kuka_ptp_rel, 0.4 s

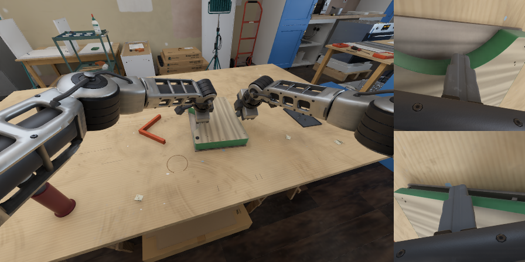R joints 84 20 -99 55 -103 49 119, 684 -139 44, 51 12 -85, -83 -17 -53, 0. L joints 88 1 -110 51 -111 61 164, 653 34 42, 52 10 -85, 83 18 53, 0. Torso joints 318. Base. Head 4 42. Camera 123 6 438, 74 5 -67, 7 -100 0

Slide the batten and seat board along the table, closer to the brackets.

R: PTP_REL {A1 2.26, A2 6.64, A3 -2.93, A4 14.99, A5 -8.10, A6 1.85, A7 16.07}
L: PTP_REL {A1 1.57, A2 1.94, A3 -0.44, A4 8.07, A5 -1.83, A6 0.28, A7 2.75}
